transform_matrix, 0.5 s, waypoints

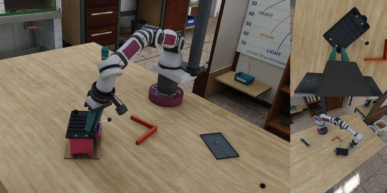R 533 139 138, 4 -31 -95, -99 -11 -1, 15. Camera 973 785 699, -63 -60 -49, -72 68 9
matrix: 0.099 -0.994 0.041 0.533 -0.945 -0.107 -0.310 0.139 0.312 -0.008 -0.950 0.138; gripper: 0.015

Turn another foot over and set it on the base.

matrix: 0.111 -0.993 0.044 0.533 -0.935 -0.119 -0.333 0.143 0.336 -0.004 -0.942 0.121; gripper: 0.000
